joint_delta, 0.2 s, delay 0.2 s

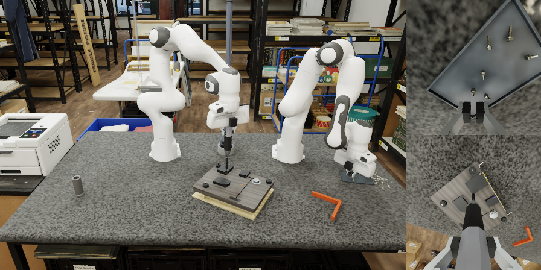R joints 7 -21 43 141 17 55 13, 338 -12 293, 1 1 -100, -42 91 0, 32. L joints -50 14 0 164 4 2 -110, 272 624 31, 0 -1 -100, 83 56 0, 7. Camera 1585 -92 879, -90 -3 -44, -3 100 0

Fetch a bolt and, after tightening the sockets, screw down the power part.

R498513506509496478504490 L502533498493497472500502
